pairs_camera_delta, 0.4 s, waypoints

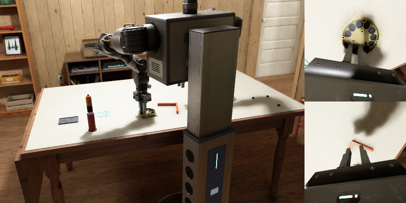R 184 -105 1778, 3 92 39, 57 31 -76, 26. L -57 57 1699, 3 92 39, 73 24 -64, 17. Base. Camera 1509, -3 -92 -39

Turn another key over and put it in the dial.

R: position x=+0 y=+0 z=+0 | L: position x=+1 y=+3 z=+0 grip=-6 | base forward=+0 left=+0 turn_left=+0.0
